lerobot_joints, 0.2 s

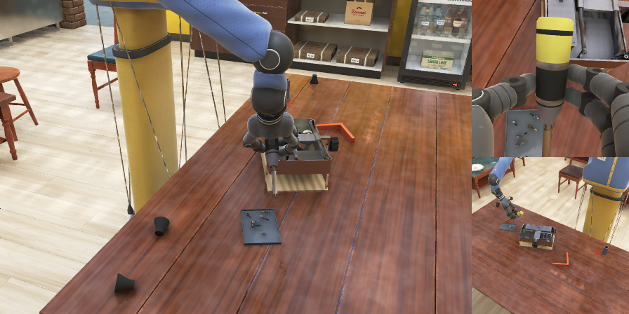R joints 76 74 -107 82 -61 38 78, 590 -592 191, -12 61 -78, 94 31 10, 31, tips 0 -26 176, 15 27 178, -15 27 178. Torso joints 927. Base. Camera 869 -1639 757, -30 82 -48, 94 35 1
{"j1.pos": 75.8, "j2.pos": 73.9, "j3.pos": -106.7, "j4.pos": 82.2, "j5.pos": -61.0, "j6.pos": 37.8, "j7.pos": 78.0, "grip.pos": 20, "thumb_x.pos": 0.0, "thumb_y.pos": -26.4, "thumb_z.pos": 176.4, "index_x.pos": 15.2, "index_y.pos": 26.9, "index_z.pos": 177.9, "middle_x.pos": -15.2, "middle_y.pos": 26.9, "middle_z.pos": 178.1, "t1.pos": 927.0, "forward.pos": 0.0, "left.pos": 0.0, "turn_left.pos": 0.0}

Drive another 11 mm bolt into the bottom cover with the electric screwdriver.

{"j1.pos": 71.9, "j2.pos": 78.2, "j3.pos": -102.8, "j4.pos": 85.5, "j5.pos": -52.7, "j6.pos": 41.3, "j7.pos": 86.4, "grip.pos": 10, "thumb_x.pos": 0.0, "thumb_y.pos": -4.6, "thumb_z.pos": 167.6, "index_x.pos": 15.2, "index_y.pos": 9.5, "index_z.pos": 172.0, "middle_x.pos": -15.2, "middle_y.pos": 9.7, "middle_z.pos": 172.7, "t1.pos": 927.2, "forward.pos": 0.0, "left.pos": 0.0, "turn_left.pos": 0.0}
